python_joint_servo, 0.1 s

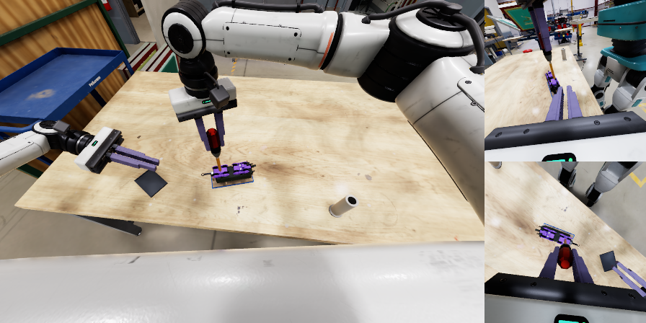R joints 96 0 -90 78 96 -91 57, 442 66 240, 0 0 -100, -36 93 0, 30. L joints 54 63 -72 71 148 -86 71, 420 260 173, -16 -91 -37, -98 18 0, 10. Torso joints 394. Base. Head -2 56. Camera 141 -3 590, 56 -2 -83, -4 -100 0
right.servo_j([1.680, 0.005, -1.577, 1.359, 1.681, -1.588, 0.990])
right.gripper.move(0.030)
left.servo_j([0.942, 1.104, -1.263, 1.233, 2.590, -1.503, 1.235])
left.gripper.move(0.010)
torso.move(0.394)
base.move(0.000, 0.000, 0.000)
head.move(-0.037, 0.978)

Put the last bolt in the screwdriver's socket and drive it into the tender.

right.servo_j([1.678, 0.005, -1.578, 1.360, 1.679, -1.587, 0.990])
right.gripper.move(0.020)
